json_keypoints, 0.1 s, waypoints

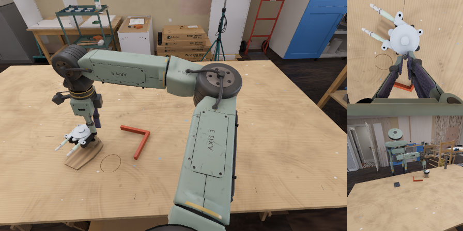R 664 265 113, 3 12 -99, 99 10 5, 11. Base. Camera 239 -3 554, 73 -3 -68, -4 -100 0
{"arm": {"points": [659.5, 250.3, 232.4, 648.4, 263.2, 112.6, 678.8, 266.1, 114.0]}, "base": [0.0, 0.0, 0.000]}

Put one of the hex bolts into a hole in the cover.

{"arm": {"points": [659.7, 241.3, 230.0, 653.6, 262.2, 111.5, 673.5, 264.1, 112.5]}, "base": [0.0, -0.4, 0.000]}
